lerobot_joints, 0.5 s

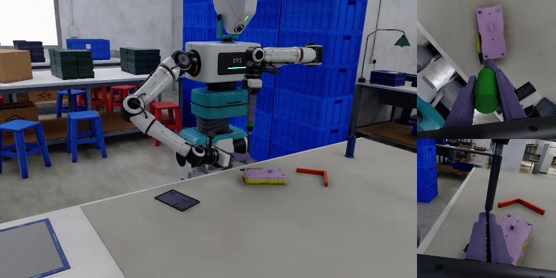R joints 30 58 -76 99 -23 43 -123, 327 -67 863, 1 98 -21, 100 -1 0, 3. L joints 99 4 -87 104 -81 91 -20, 327 -56 1032, 0 -1 -100, 87 -50 0, 32. Torso joints 409. Base. Camera 1428 -1003 1401, -79 53 -31, 55 83 3
{"right_j1.pos": 30.3, "right_j2.pos": 58.5, "right_j3.pos": -75.8, "right_j4.pos": 99.4, "right_j5.pos": -22.6, "right_j6.pos": 42.8, "right_j7.pos": -122.6, "right_grip.pos": 2, "left_j1.pos": 98.9, "left_j2.pos": 4.4, "left_j3.pos": -87.3, "left_j4.pos": 103.6, "left_j5.pos": -80.7, "left_j6.pos": 90.8, "left_j7.pos": -20.3, "left_grip.pos": 25, "t1.pos": 408.6, "forward.pos": 0.0, "left.pos": 0.0, "turn_left.pos": 0.0}

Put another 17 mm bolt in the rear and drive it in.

{"right_j1.pos": 30.7, "right_j2.pos": 59.1, "right_j3.pos": -75.8, "right_j4.pos": 100.3, "right_j5.pos": -22.8, "right_j6.pos": 42.8, "right_j7.pos": -121.6, "right_grip.pos": 5, "left_j1.pos": 98.9, "left_j2.pos": 4.4, "left_j3.pos": -87.2, "left_j4.pos": 103.6, "left_j5.pos": -80.6, "left_j6.pos": 90.9, "left_j7.pos": -20.2, "left_grip.pos": 0, "t1.pos": 408.6, "forward.pos": -0.2, "left.pos": 0.0, "turn_left.pos": 0.0}
